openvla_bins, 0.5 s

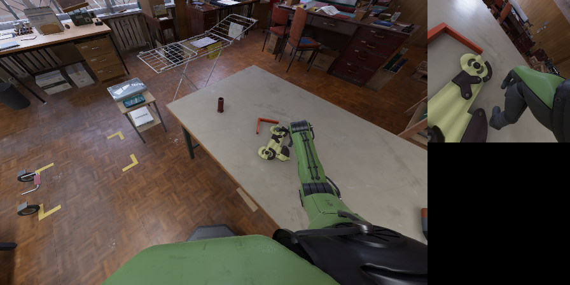R 441 -9 806, 17 65 74, 55 -69 47, 30, tips 16 16 107, 16 78 107, 6 44 74, -10 41 66. Base. Head -5 54. Camera 1448, 0 -59 -81

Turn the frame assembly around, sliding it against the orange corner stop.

83 106 151 142 109 144 79 128 128 128 128 128 128 128 128 128 128 128 128 128 128 128 128 128
